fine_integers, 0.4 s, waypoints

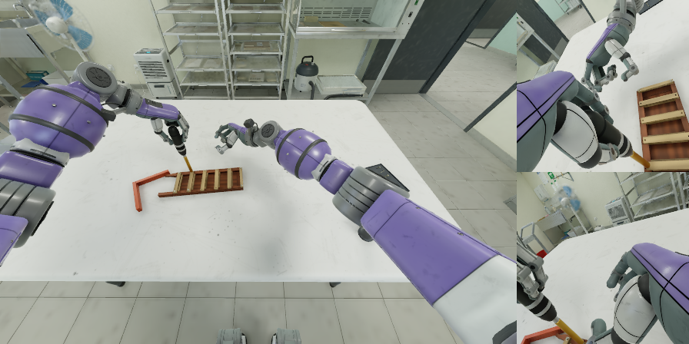R 631 153 906, -21 85 -49, 97 24 0, 29, tips 16 17 107, 16 77 108, 6 43 74, -10 41 66. L 605 262 950, 2 -4 -100, -48 87 -4, 22, tips 16 -25 124, 24 -62 125, 6 -61 126, -10 -43 56. Base. Head 0 50. Camera 163 0 1308, 64 0 -77, 0 -100 0
63110,15257,90644,-13459,-17177,-7960,2874,1595,1665,10692,1601,7746,10783,602,4332,7436,-1029,4054,6560,60510,26178,94963,-7819,30303,-665,2202,1570,-2486,12448,2418,-6247,12495,644,-6129,12561,-976,-4306,5564,0,0,0,0,8732

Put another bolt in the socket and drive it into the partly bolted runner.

62767,16516,90609,-13358,-17214,-8111,2849,1583,1716,10678,1587,7659,10743,600,4334,7446,-1028,4057,6441,60509,26193,94825,-7819,30260,-912,740,1615,-4758,11753,2237,-5400,12277,509,-4959,12064,-975,-4313,5566,-1,1,0,0,8724
